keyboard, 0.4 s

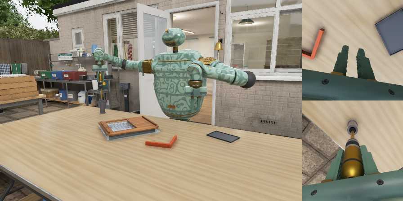R -409 150 1684, 0 100 0, -90 0 -43, 30. L 229 260 1081, 0 100 0, 100 0 -9, 18. Base. Camera 1182, 0 19 98, 100 2 0

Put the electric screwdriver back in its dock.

R> f20 x13
